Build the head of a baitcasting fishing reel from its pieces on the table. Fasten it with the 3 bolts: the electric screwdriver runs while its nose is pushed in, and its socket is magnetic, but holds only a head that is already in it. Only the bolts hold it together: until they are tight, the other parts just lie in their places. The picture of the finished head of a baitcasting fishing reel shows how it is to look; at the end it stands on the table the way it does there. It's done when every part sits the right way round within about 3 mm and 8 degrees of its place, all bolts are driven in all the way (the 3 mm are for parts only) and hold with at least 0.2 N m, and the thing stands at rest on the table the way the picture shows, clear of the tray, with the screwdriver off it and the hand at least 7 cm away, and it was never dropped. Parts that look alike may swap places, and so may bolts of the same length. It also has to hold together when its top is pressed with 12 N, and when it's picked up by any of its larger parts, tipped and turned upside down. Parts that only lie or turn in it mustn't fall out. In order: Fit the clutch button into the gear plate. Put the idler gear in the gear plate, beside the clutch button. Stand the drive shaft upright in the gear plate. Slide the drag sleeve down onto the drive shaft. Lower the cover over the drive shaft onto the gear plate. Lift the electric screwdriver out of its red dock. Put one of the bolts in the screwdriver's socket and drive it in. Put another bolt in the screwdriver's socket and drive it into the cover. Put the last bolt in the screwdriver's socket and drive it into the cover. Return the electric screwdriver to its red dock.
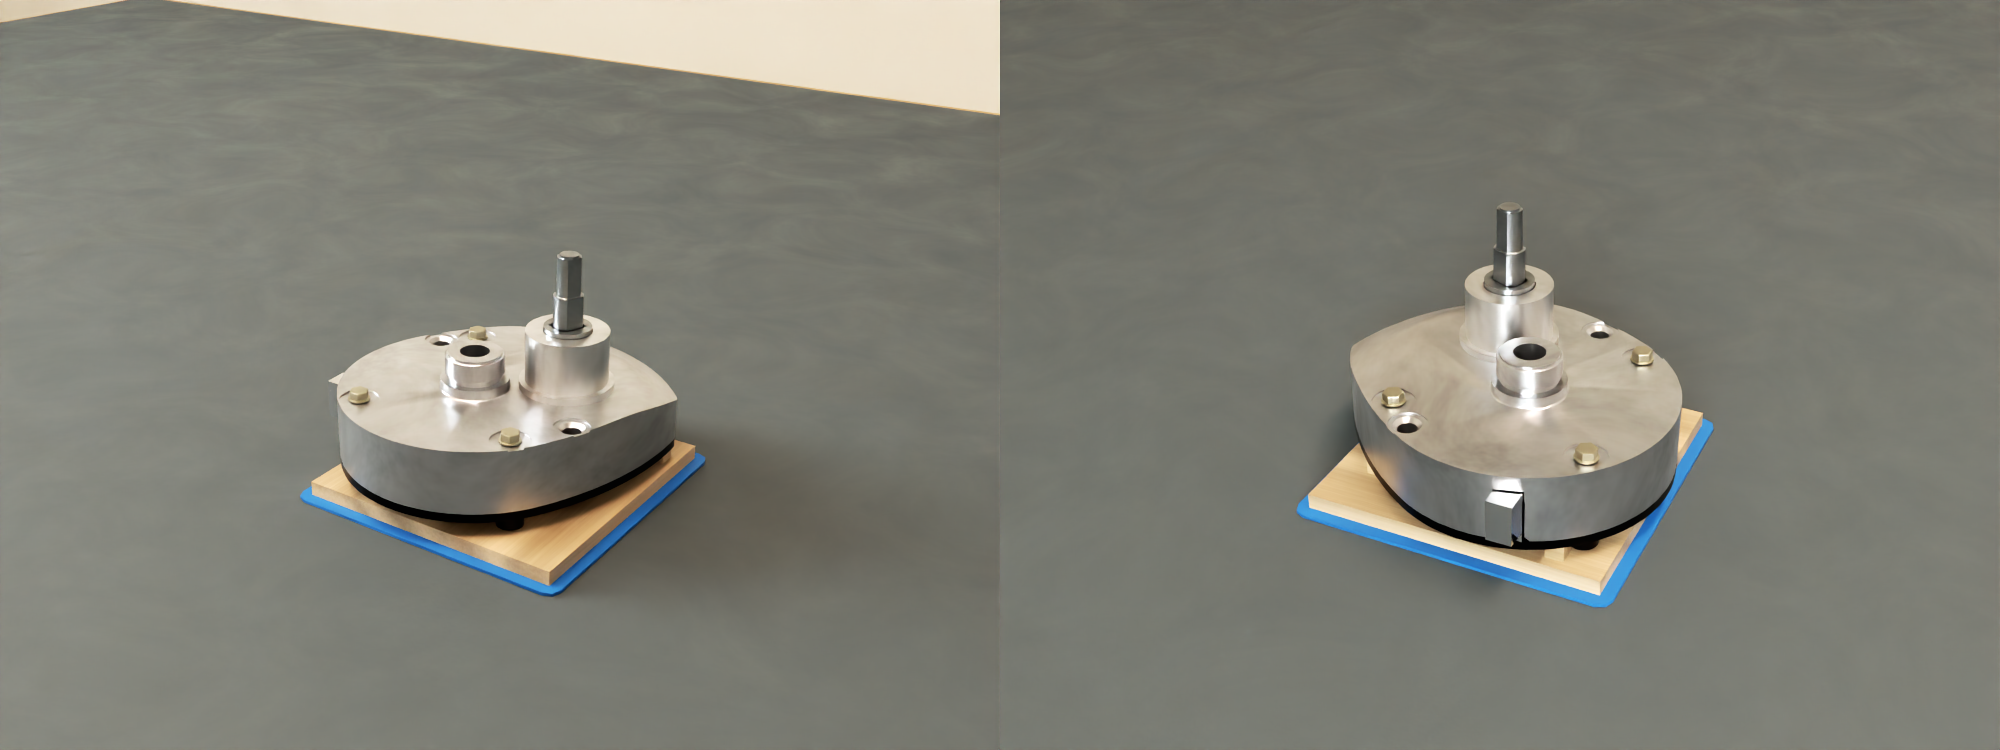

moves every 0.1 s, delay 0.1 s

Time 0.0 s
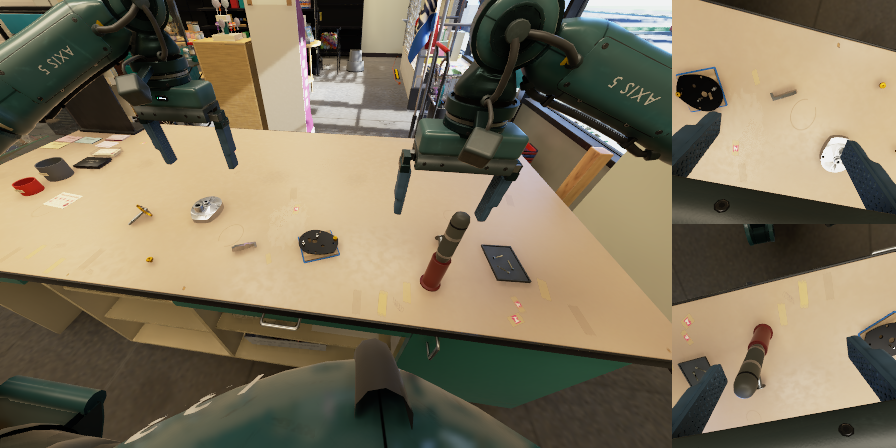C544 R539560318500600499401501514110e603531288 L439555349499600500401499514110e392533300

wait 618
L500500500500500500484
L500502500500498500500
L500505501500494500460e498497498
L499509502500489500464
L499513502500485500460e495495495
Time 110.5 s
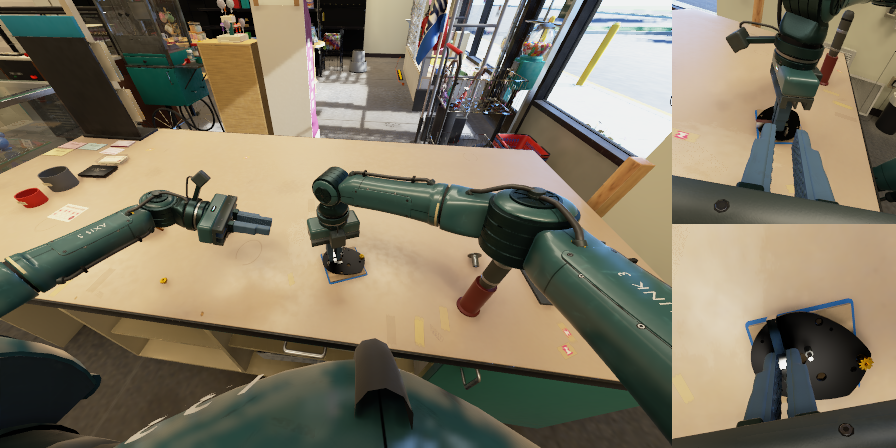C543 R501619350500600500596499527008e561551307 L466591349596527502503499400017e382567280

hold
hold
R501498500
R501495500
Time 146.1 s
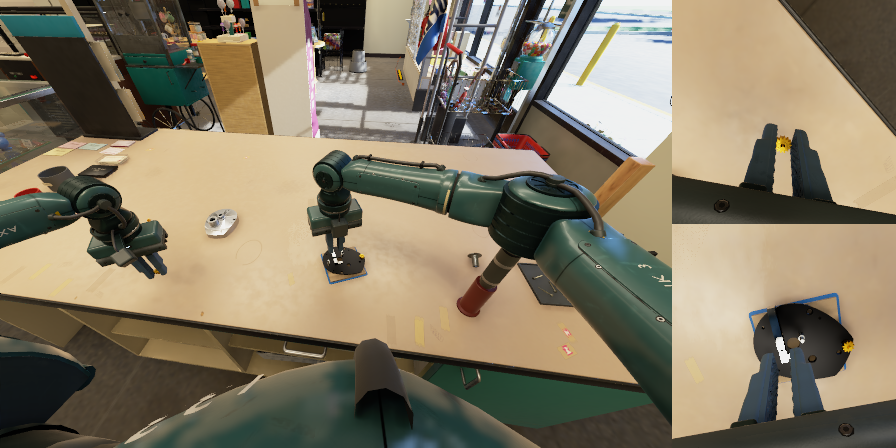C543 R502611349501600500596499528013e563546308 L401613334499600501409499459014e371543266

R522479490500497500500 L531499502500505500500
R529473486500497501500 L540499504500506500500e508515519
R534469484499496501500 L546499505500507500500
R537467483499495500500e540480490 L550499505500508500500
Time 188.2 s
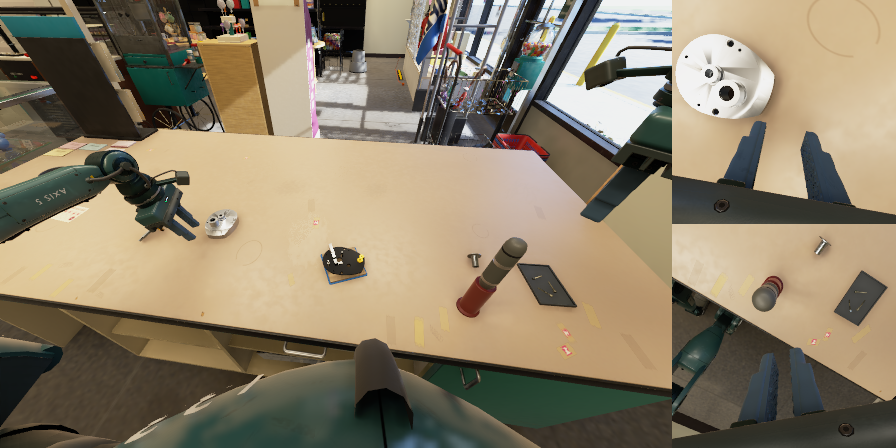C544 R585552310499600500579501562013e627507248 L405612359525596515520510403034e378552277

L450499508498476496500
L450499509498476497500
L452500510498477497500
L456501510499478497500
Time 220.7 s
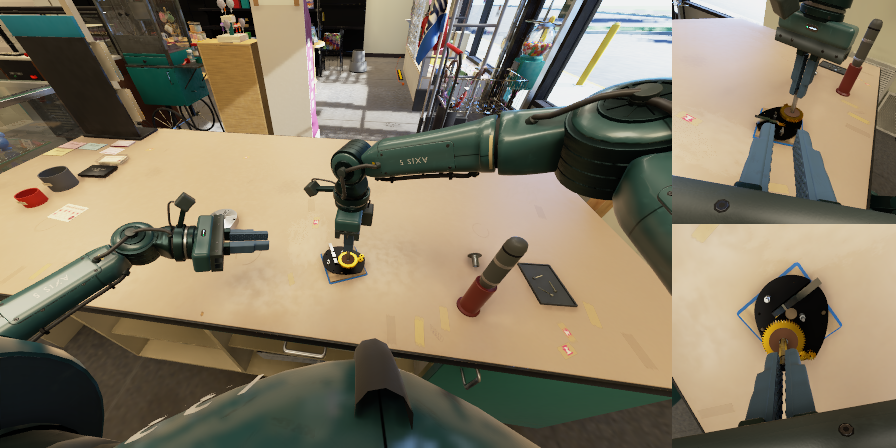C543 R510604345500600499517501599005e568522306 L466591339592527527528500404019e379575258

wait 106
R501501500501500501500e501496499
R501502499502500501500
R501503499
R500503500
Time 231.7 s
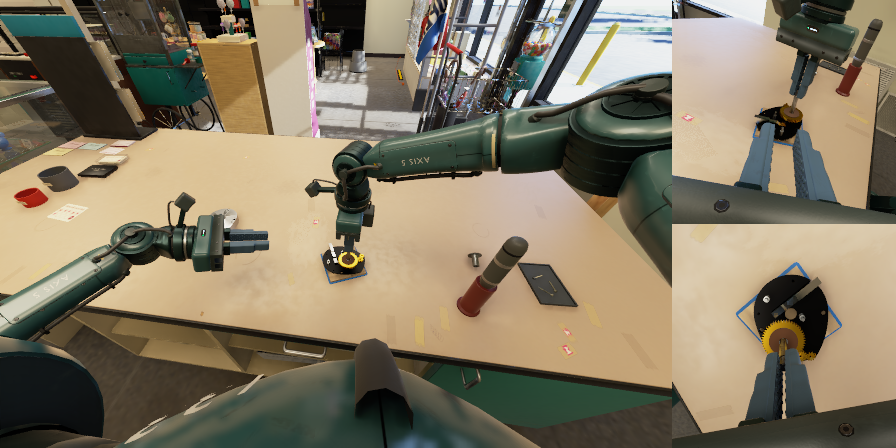C543 R510604345499600500517500599005e569521306 L466591339592527527528500404019e379575258

R500504501
R500504500
hold
R500501500
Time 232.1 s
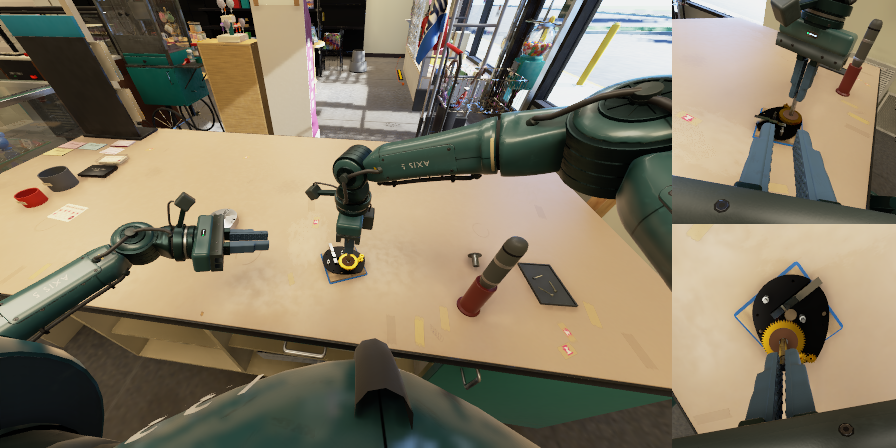C543 R510606345499600501517499599005e568522306 L466591339592527527528500404019e379575258

hold
R501500501
hold
hold
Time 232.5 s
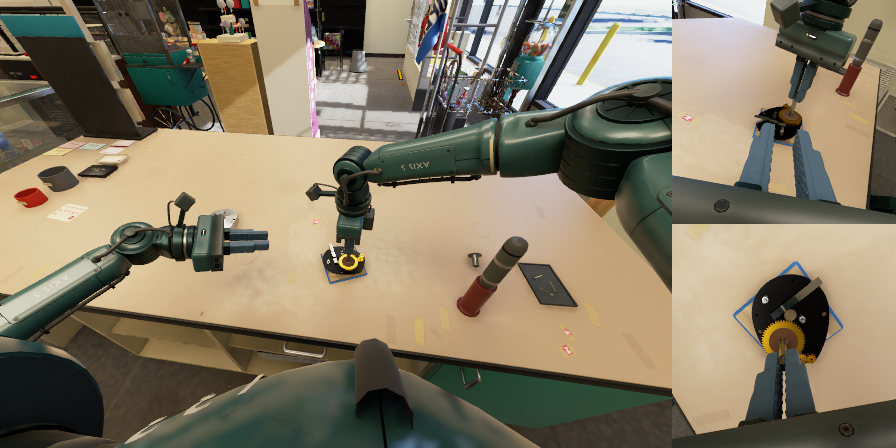C543 R510606345499600501517499599005e568522306 L466591339592527527528500404019e379574258

R501500500
R501501499
R500502499
R500503500
R500503500
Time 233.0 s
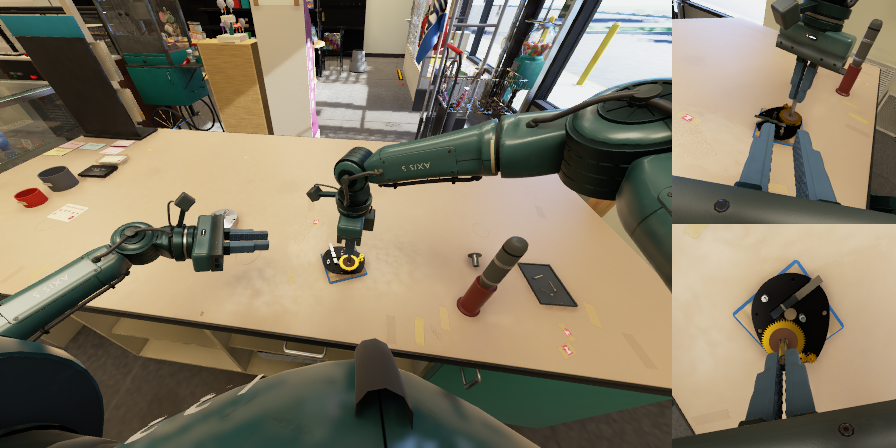C543 R510607345499600501517499599005e569522306 L466591339592527527528500404019e379574258

R500502500
R500503500
hold
R500500500
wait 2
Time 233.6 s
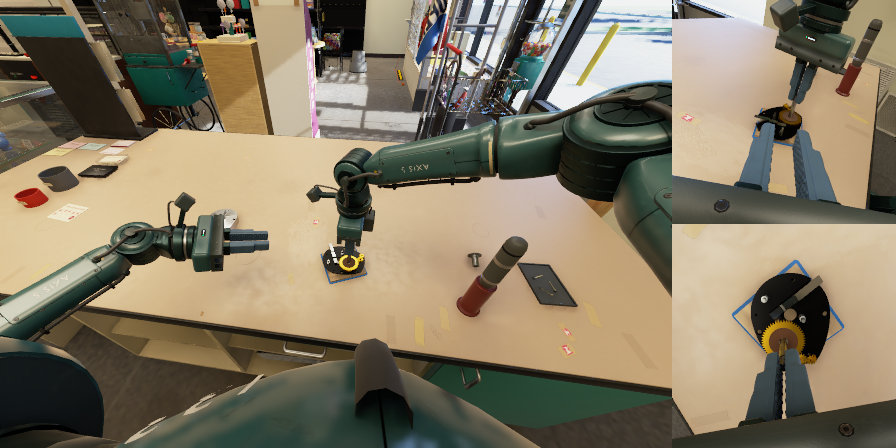C543 R510607345499600501517499599005e569523307 L466591339592527527528500404019e379575258

hold
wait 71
R500500500500500500514
R500500500500500500511
hold
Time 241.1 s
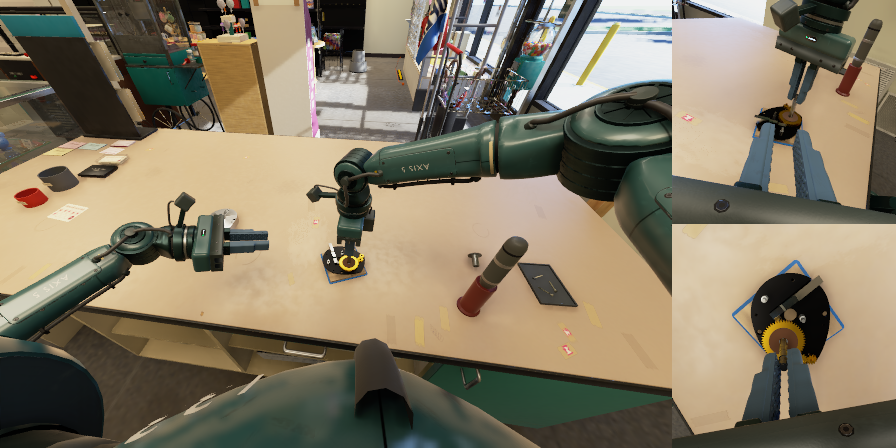C543 R510607345499600501517499599013e569523306 L466591339592527527528500404019e379575258

hold
hold
R500498500
R500495500
R501491500
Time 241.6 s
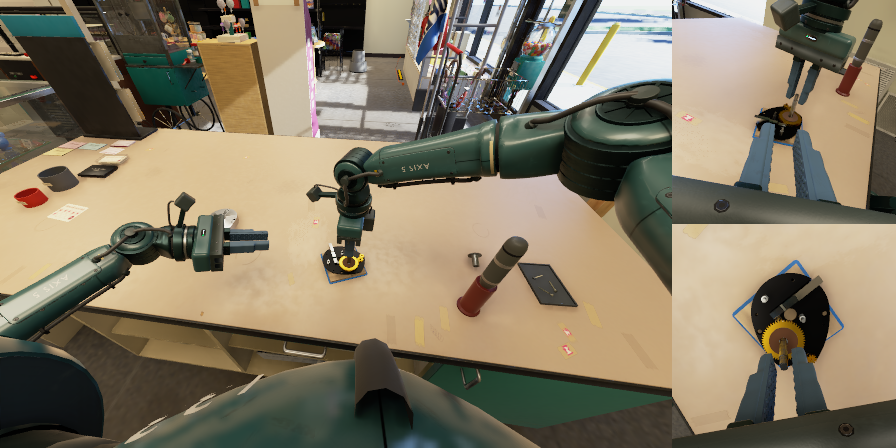C543 R510607345499600501517499599016e569523306 L466591339592527527528500404019e379575258

R501489500
R500487500
R499487500
R499490500
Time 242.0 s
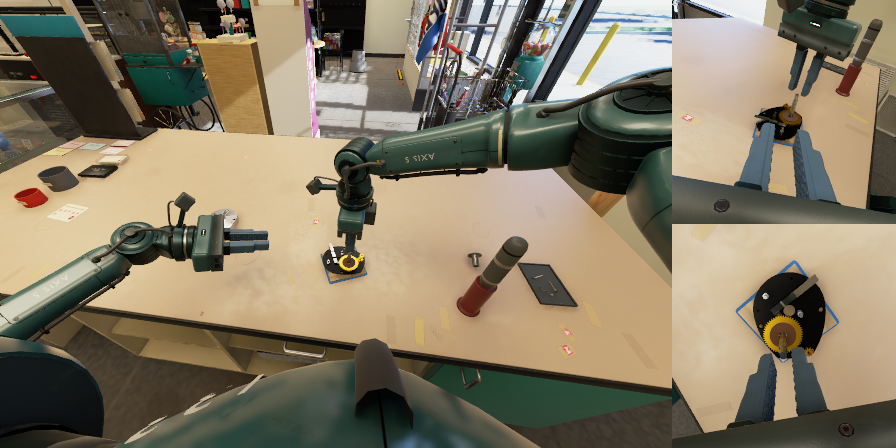C543 R510602345499600501517499599016e569520306 L466591339592527527528500404019e379575258

R500494500
hold
R500499500
hold
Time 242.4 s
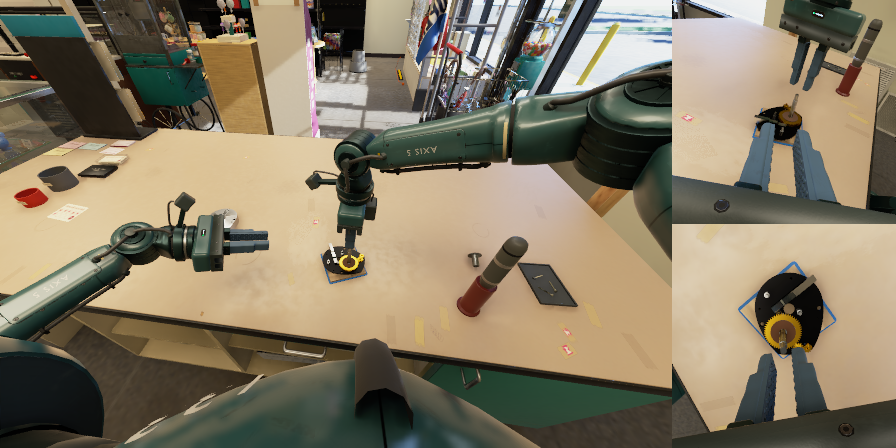C543 R510599345499600501517499599016e570519305 L466591339592527527528500404019e379575258

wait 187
R500500500500500500505
R502497500
R504492500500501500505
R507484500500504501500
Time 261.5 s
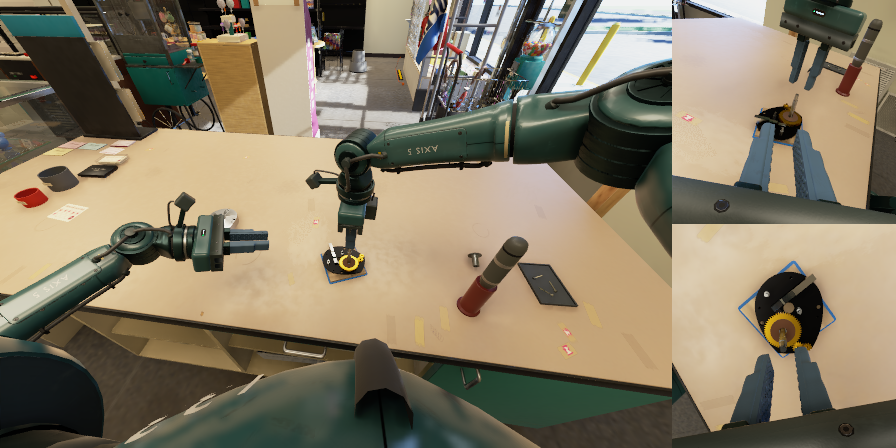C543 R511599345499600501517499599025e570518305 L466591339592527527528500404019e379575258

R510476500500506501507
R514467500501509502500
R518461500501510502503
R522456500500512502500
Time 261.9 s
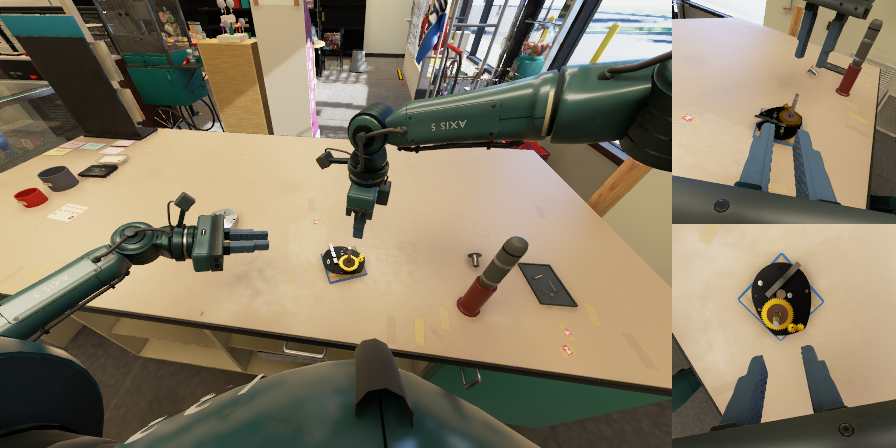C543 R516587345497600502527499596035e575513303 L466591339592527527528500404019e379575258

R523455499500512502500e520476483
R526456499500514502500
R529459500501516502500
R534464501501519503500
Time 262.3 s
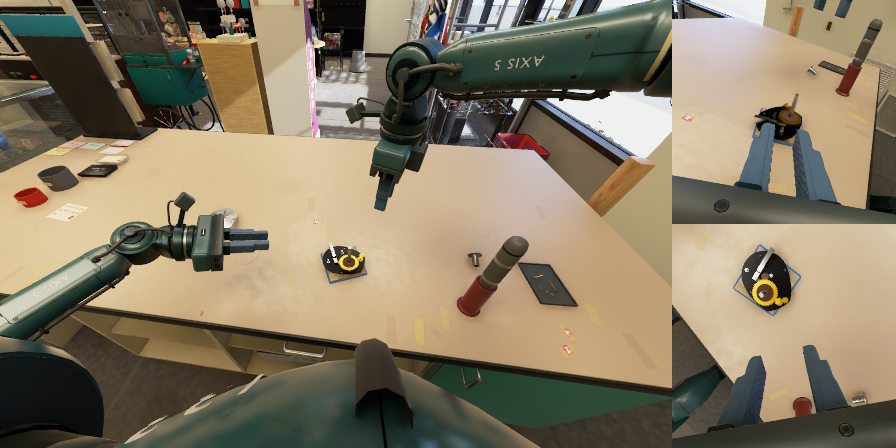C543 R527568345494600504546499589035e585503295 L466591339592527527528500404019e379574258

R539470501502521503500
R543479500502523503500
R544488500503525503500
R545499500503526503500e528497476
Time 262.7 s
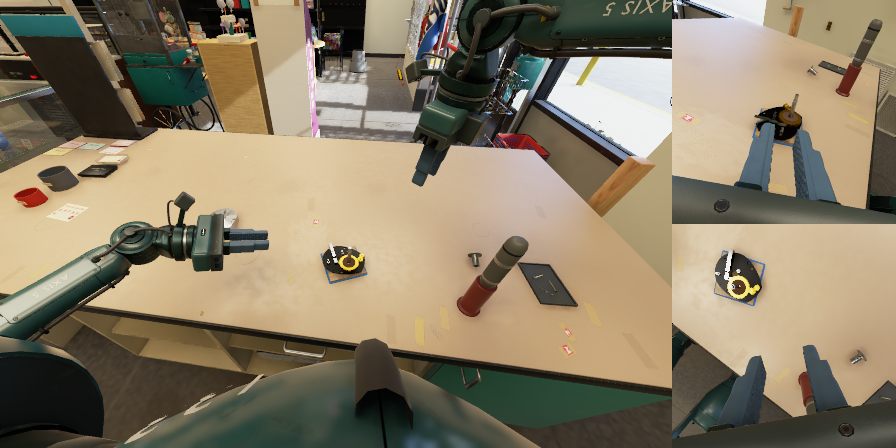C543 R544556345491599510572500569035e597498286 L466591339592527527528500404019e379574258

R545508501503525503500
R545516501503524502500
R543523500504523501500
R538529499504521501500
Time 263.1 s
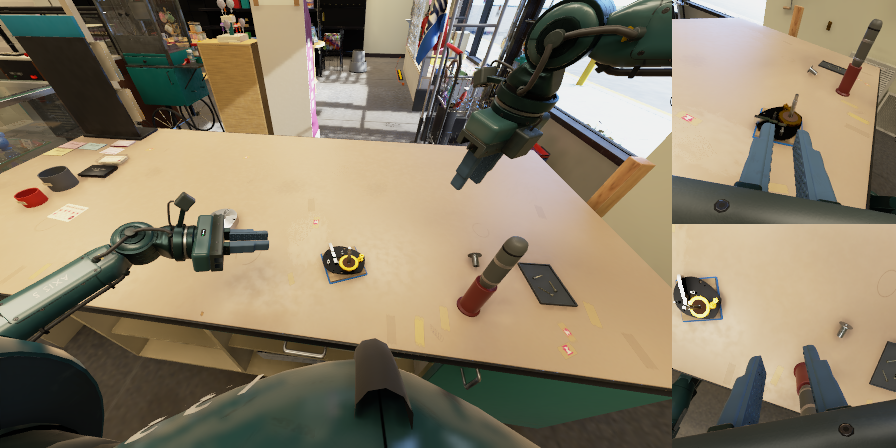C543 R563561345493598518593500538035e610499276 L466591339592527527528500404019e379575258

R534534499503519501500e521520489
R530539501502517501500e519525494
R527542501502515500500e517528496
R524545500503513500500
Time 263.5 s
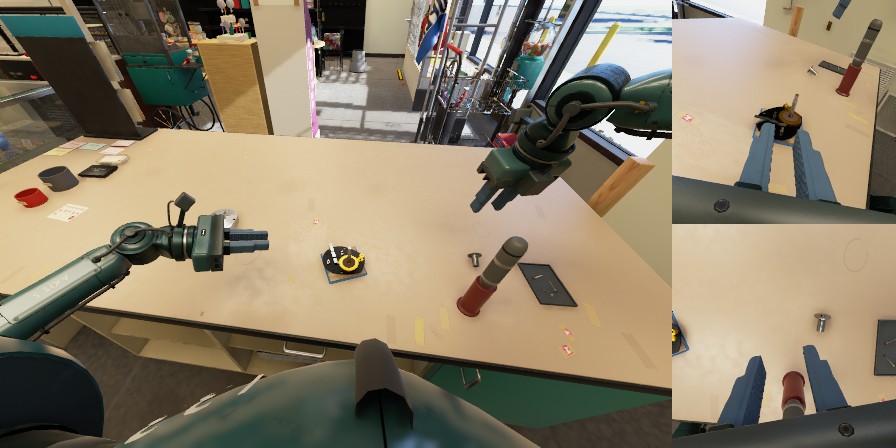C543 R577576345497597523599501511035e619507271 L466591339592527527528500404019e379575258

R522546500503511500500e513530497
R521546500502510500500
R520545501501510500500
R517541502502509500500e505524502
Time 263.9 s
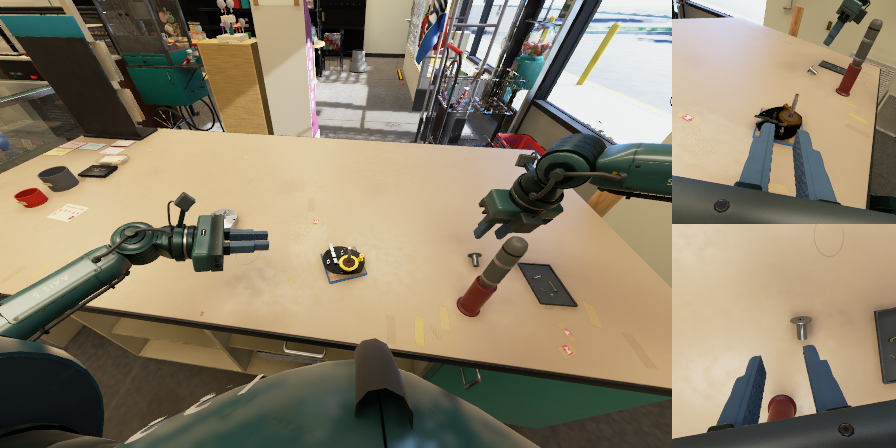C543 R587596345501596527600501494035e624519270 L466591339592527527528500404019e379575258

R514538503502507500500
R510531504501505500500
R506523504
R503514503501501499500
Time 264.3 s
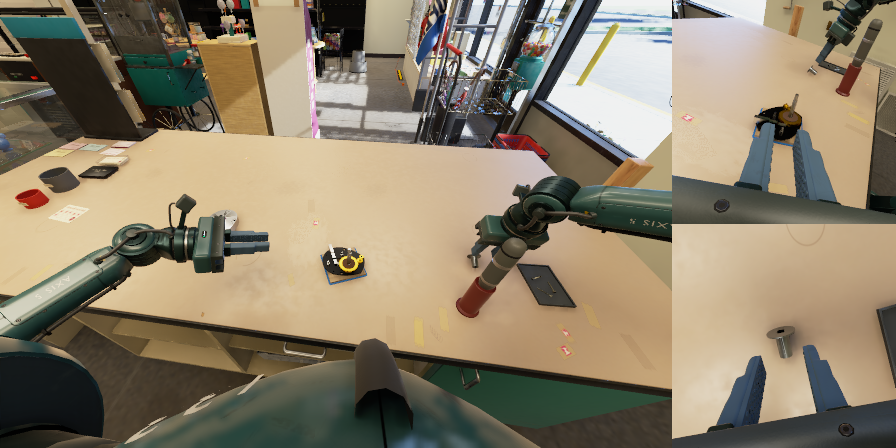C544 R591615344503596528599501486035e625531269 L465595335592527528529500404019e379577253

R501508502
R500504501500500500500
hold
hold
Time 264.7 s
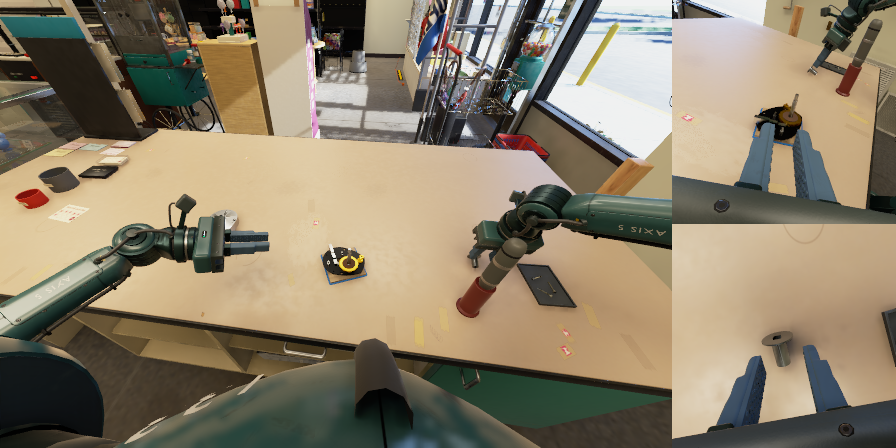C544 R592618345504596528599500485035e624533270 L465594335592527528529500404019e379577253

hold
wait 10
R499501500500500500496
R498503501500501500500
R497506502501501500496
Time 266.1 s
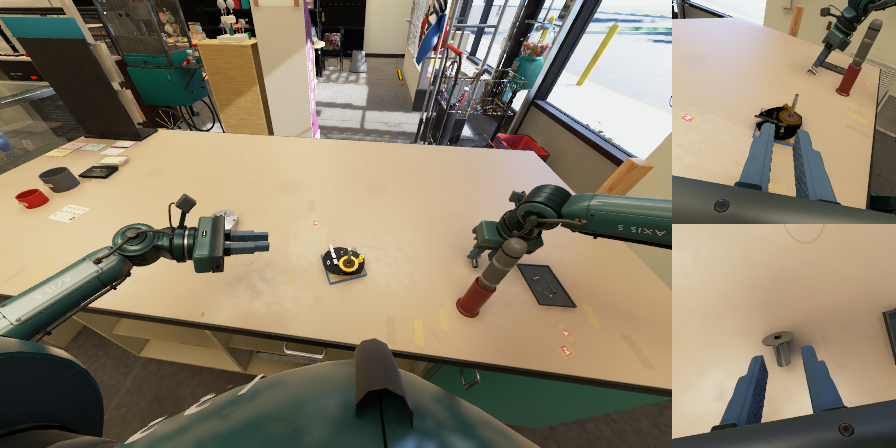C544 R591618345504596528599501485031e624533271 L465594335592527528529500404019e379577253

R498508503
R499510503
R500511503
R500510503
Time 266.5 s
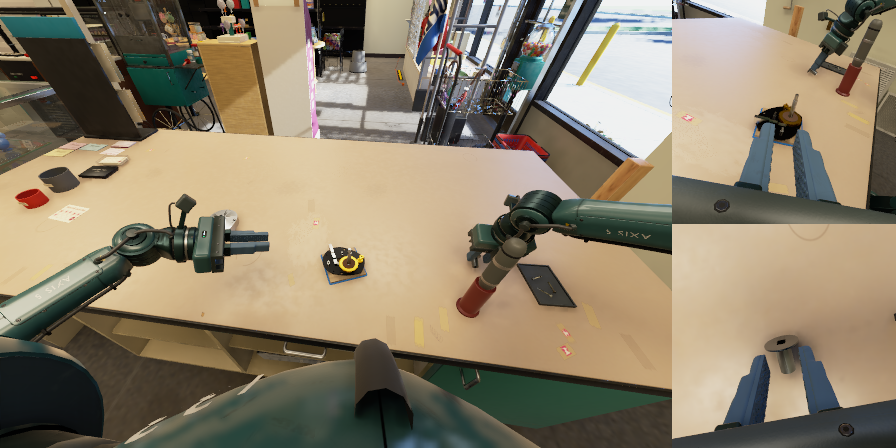C544 R591622346504596529599501484028e623535272 L465594335592527528529500404019e379577253

R500508503
R500506502
R500504501
hold
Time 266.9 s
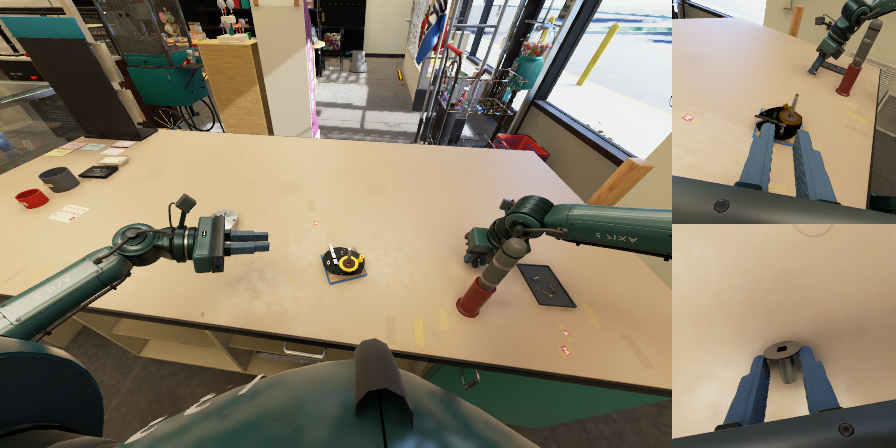C544 R591625347504596529599501484028e622536274 L465594335592527528529500404019e379577253

hold
R500500500500500500472
hold
hold
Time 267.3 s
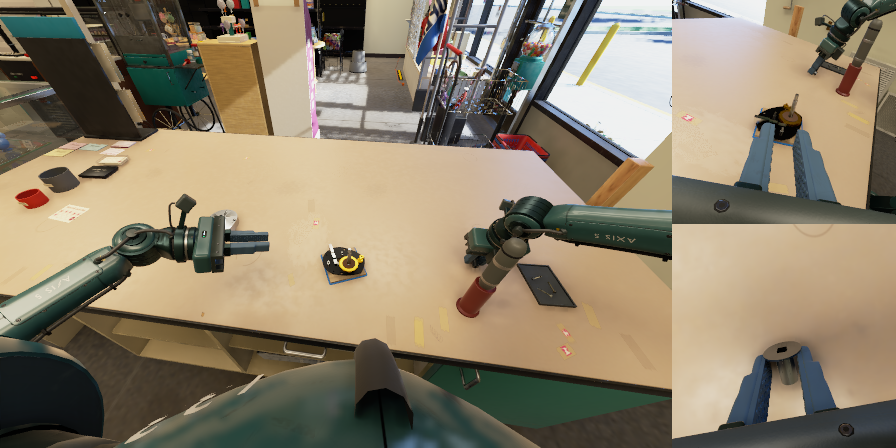C544 R591625347504596529599501484020e622537274 L465594335592527528529500404019e379577253

hold
hold
R500498500
R500496500
R500491500
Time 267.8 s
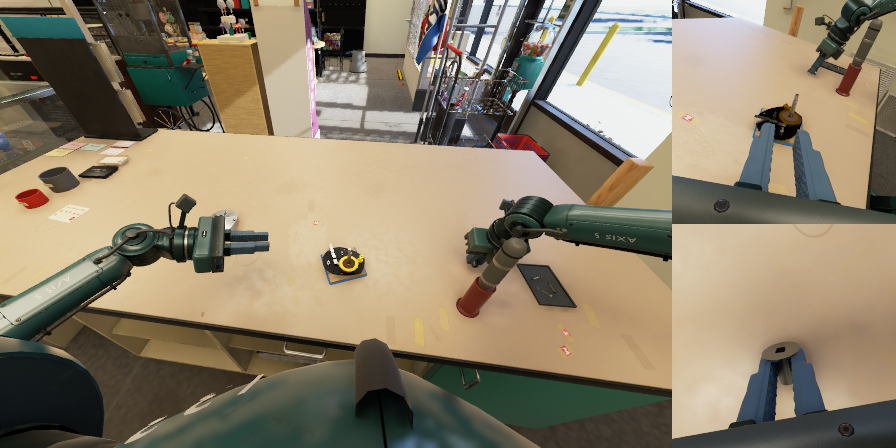C544 R591625347504596529599501485014e622537274 L465594335592527528529500404019e379577253

R500486500
R500483500
R500483500
R500486501
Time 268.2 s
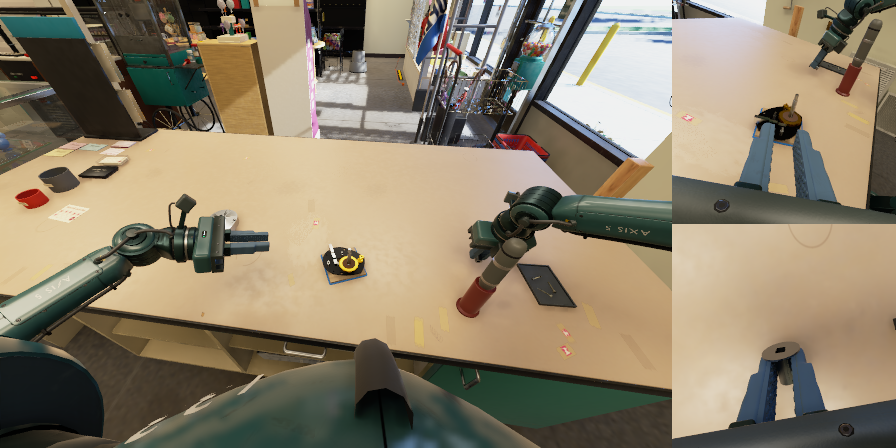C544 R591619347504596529599501485014e623535273 L465594335592527528529500404019e379577253

R500491501
R500496500
hold
hold
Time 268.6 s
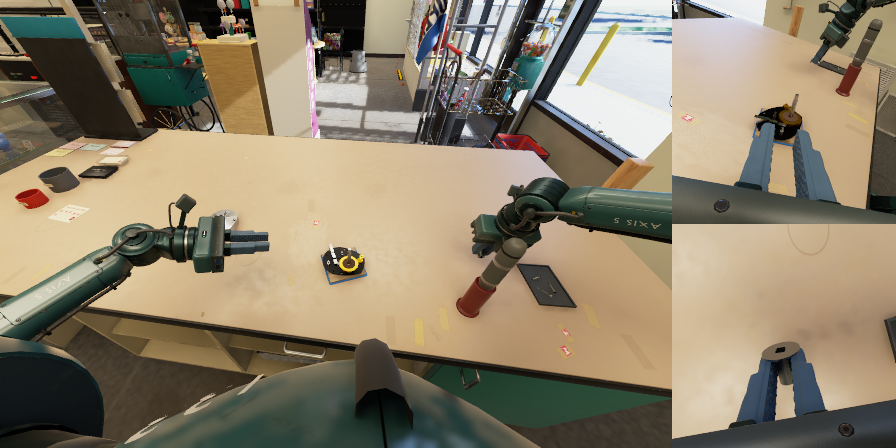C544 R591616347504596529599501484014e623533272 L465594335592527528529500404019e379577253

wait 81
L500500500500500500503
R496499499499502501500 L503498500500500502500
R492497499497503503500 L507495500499500504504
R484494498495505507500 L514491499498499507500
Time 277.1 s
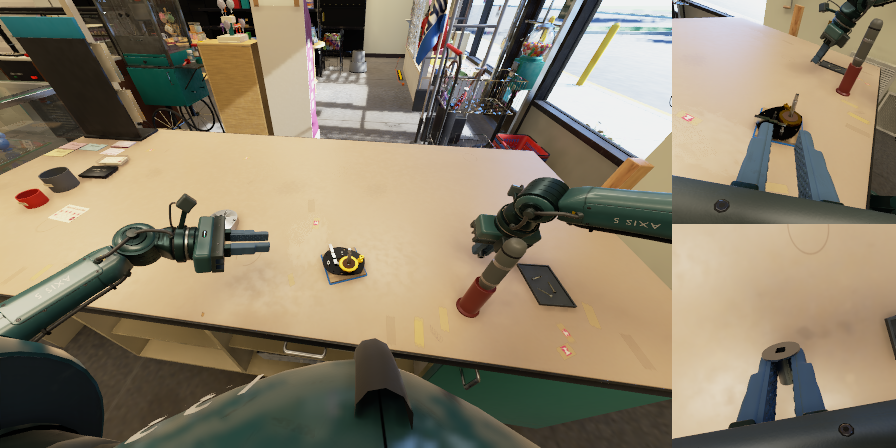C544 R590616347504596529599501483014e623533272 L466594335592528528529500404022e379577253

R477491497492508510500 L520487499498498510500
R469488496489510513500e491496511 L526483499497498513500e499485528
R464486495488511515500 L530481500497498515500
R461484495487513517500 L533478500496498517500
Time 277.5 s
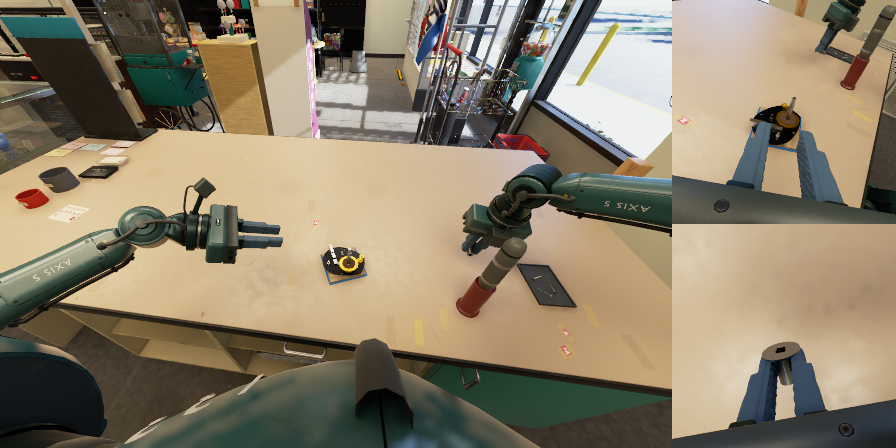C544 R580612346493598518595512472014e620532275 L474589334586542529531501405025e377569262

R457483495485514519500 L534475499496497519506
R454483495484515520500 L535473499496497520500
R453483495484515519500 L536471499496497520500
R453483495484515519500 L536472499496497519497
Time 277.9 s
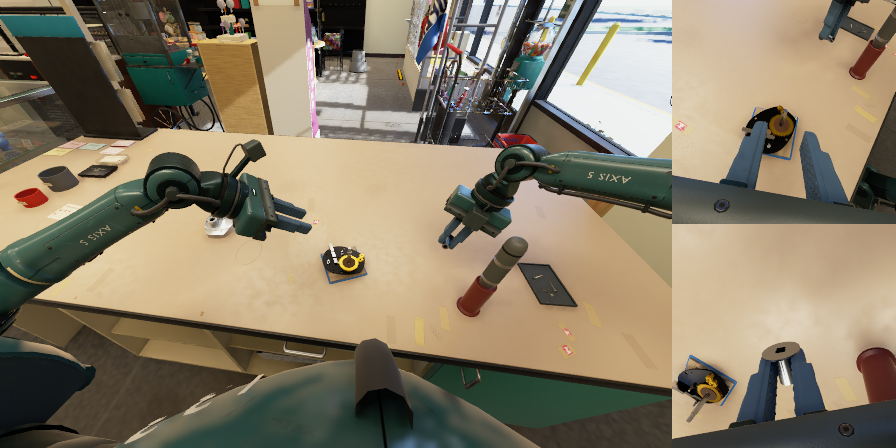C543 R563601346468595501581527448014e617530283 L490576338571565528533505406031e389568290

R454481495485515520500 L534477499496497518500
R454480496485515520500e494507507 L530484500497497515500
R454479497485515520500 L525492500498498512500e542482527
R454479497485515520500e495510505 L519500501499499508500
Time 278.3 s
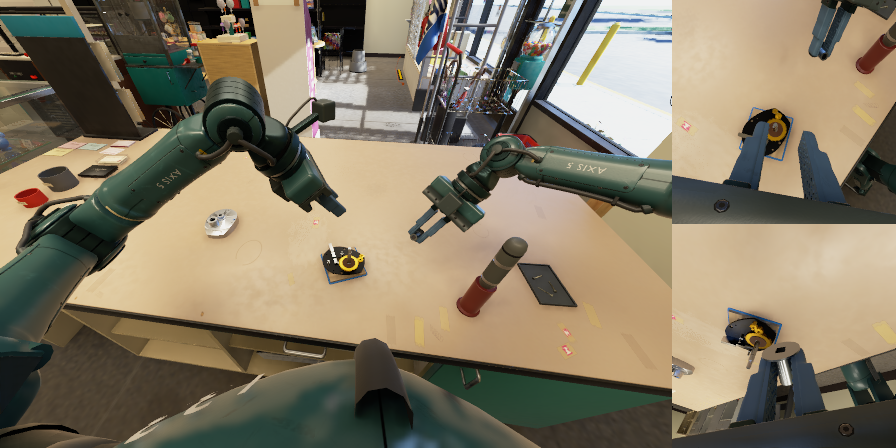C543 R543593344442581490557532425014e613534287 L504566338550583526535508407028e413559313

R456480496484515519500 L514507502499500504500e519500509
R460478497487513517500e497508503 L508506503500500501500
R466484497488511515500 L504508502
R475486499492508511500
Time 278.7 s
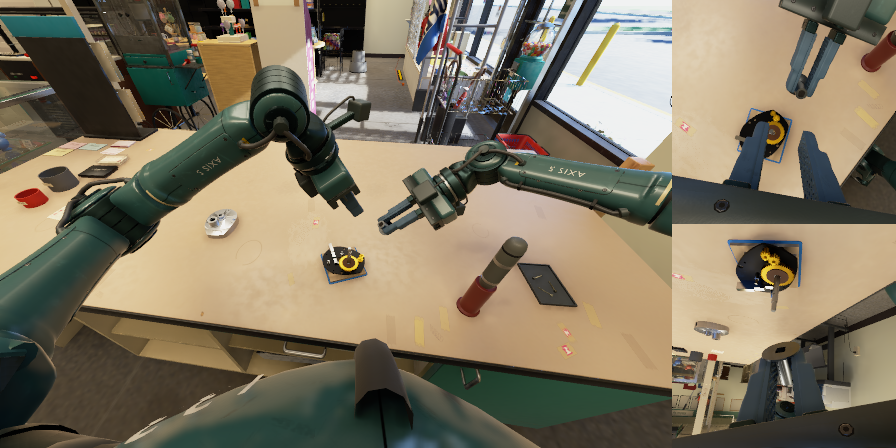C543 R524585343420559490531526408014e611539289 L510568339543587526536510407028e422558318

R484492499495506507500 L501502500
R491495500497503504500
hold
hold
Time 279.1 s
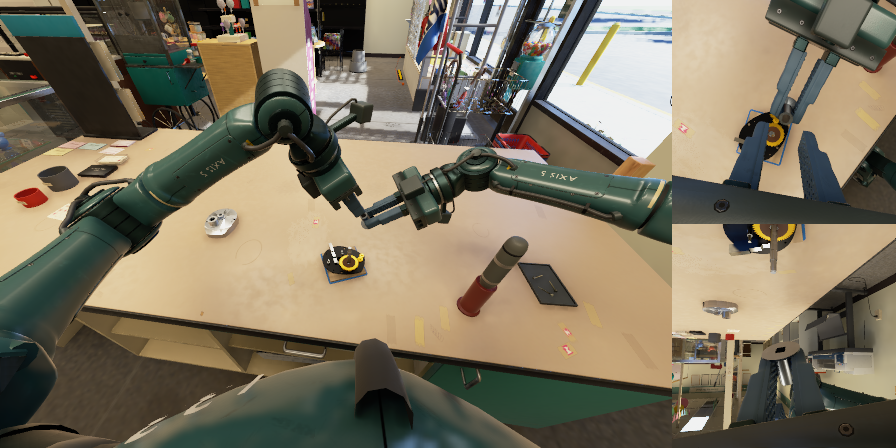C543 R516580343413548492519520404014e611540289 L511568339543587526536510407028e423558318

hold
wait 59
L501501500
L503503501
L505507502
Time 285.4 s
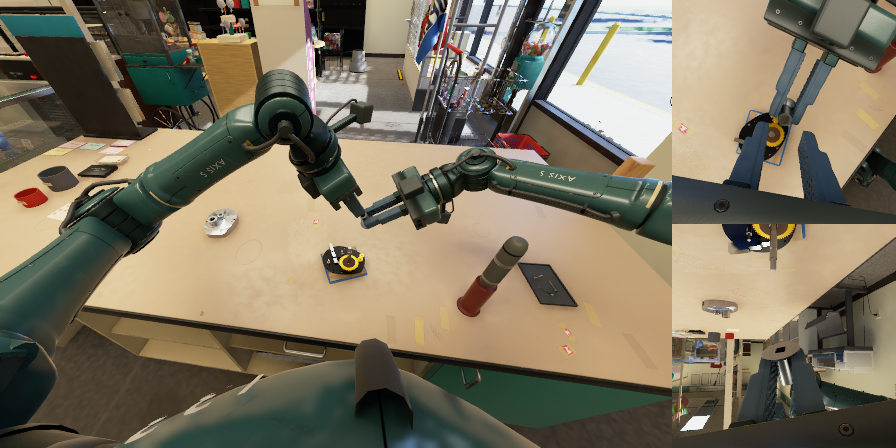C543 R516580343413548492520520404014e610540289 L511568339543586526535510407028e423558318

L506510503
L507512504
L507512503
L506511503
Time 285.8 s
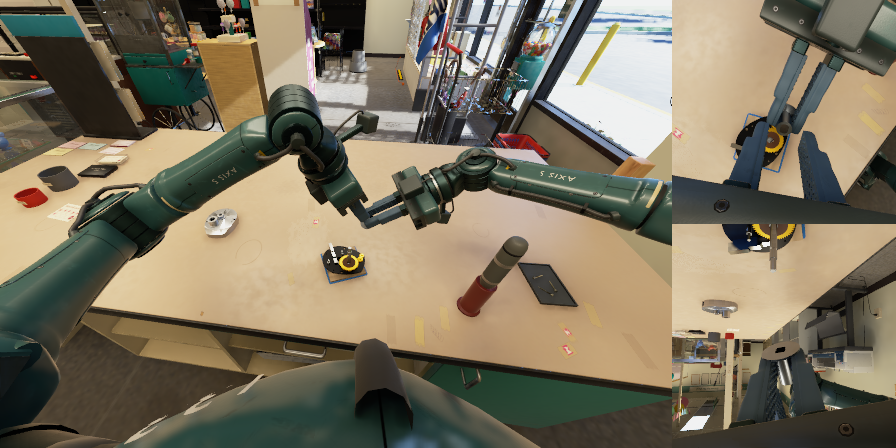C543 R516580343413548492520520404014e610540289 L514573341543587526535510407028e424560318

L505510502
L503507501
L502504501
hold
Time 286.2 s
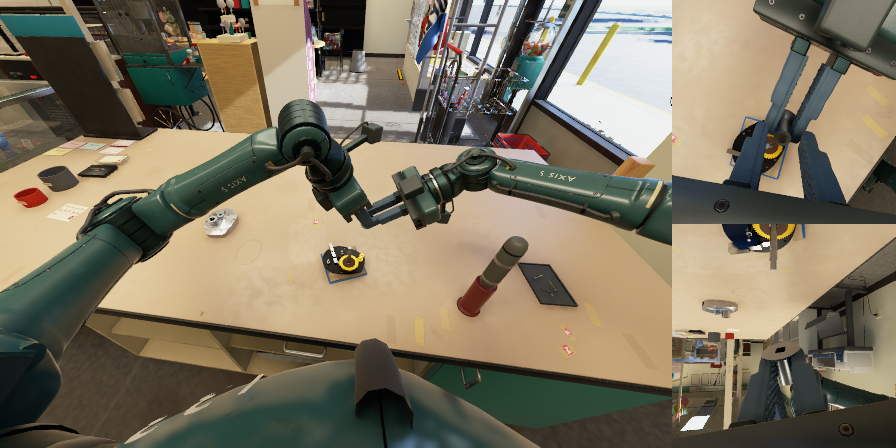C543 R516580343413548492520520404014e610540289 L516576341543587526535510407028e425562317

hold
L500499500500500500471
hold
hold
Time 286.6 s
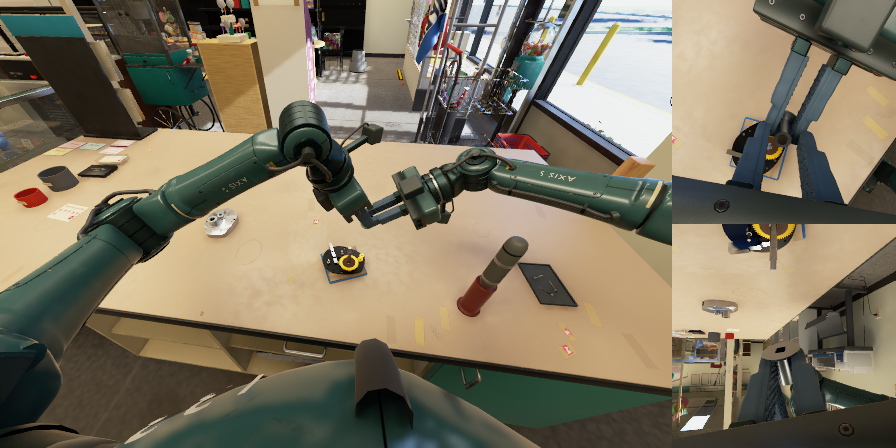C543 R516580343413548492520520404014e610540289 L516577341543587526535510407021e425562317

L500500500
hold
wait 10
R500500500500501500515
R500500500500501500510
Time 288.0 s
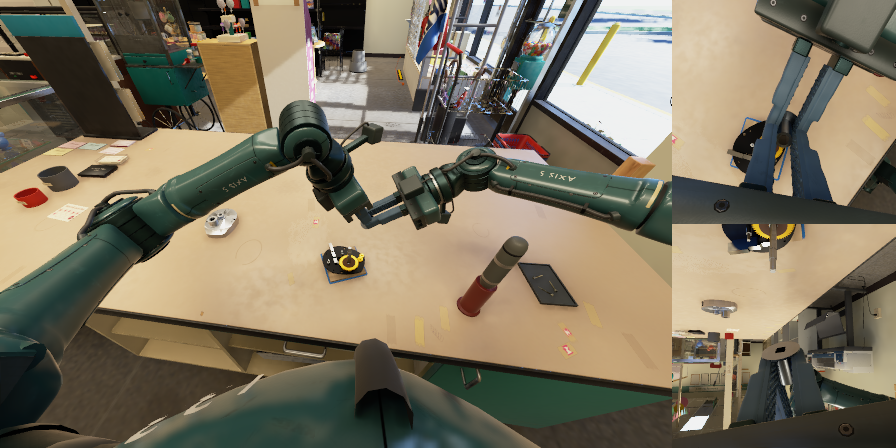C543 R516580343413548492520520404014e610540289 L516577342543587526536510407014e425562317

R500500500
hold
hold
R501499500
R504498500
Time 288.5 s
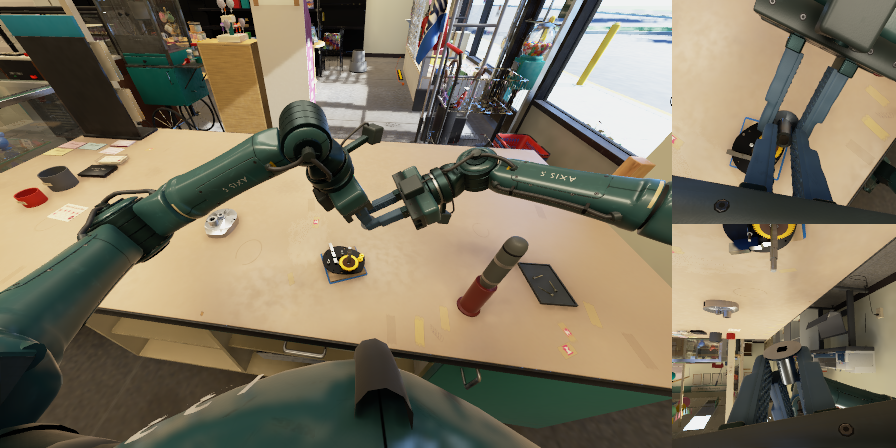C543 R516580343413548493519520404024e611540289 L516577341543587526535510407014e426562317

R509496501
R513494502
R516492502502499501500 L499502501499501502500
R518491502505497501500 L498504501499503504500
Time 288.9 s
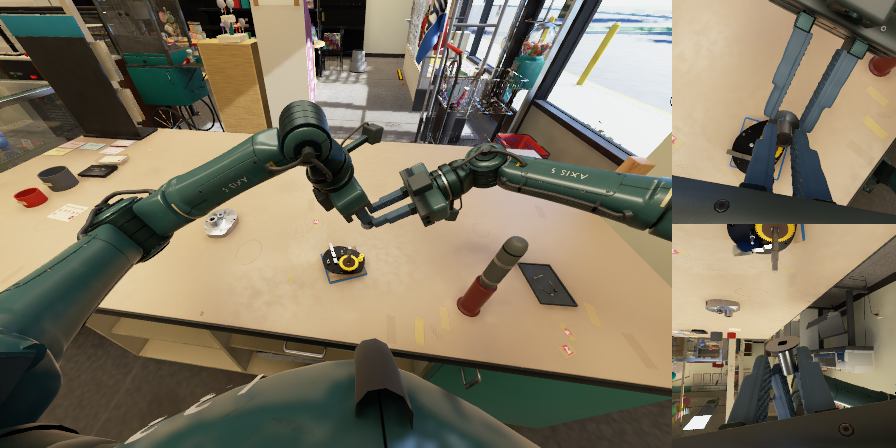C543 R521578343412548493519520404024e612540288 L516577341543587525535510407014e425562317

R517493502509495500500 L497507501498506507500
R514495502513493500500 L496510502496509511500
R511498503518490500500 L494513503495512515500
R509502502523487500500 L493515503494514517500
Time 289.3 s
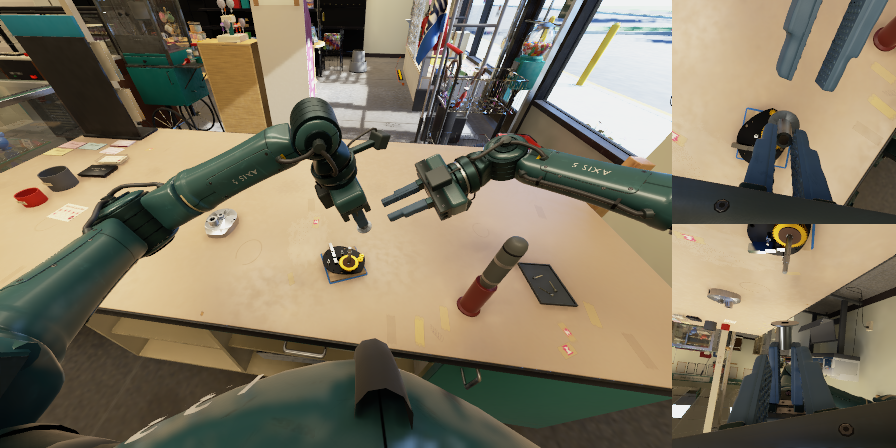C543 R527575344413548493527536410024e615539285 L514580342533593517524509403014e428560319

R506502502525486501500 L492518503494515518500
R505502501526486501500 L492518504494514518500
R505503502527486500500 L493518504495512515500e515485506
R506502502527485500500 L494518503496510512500
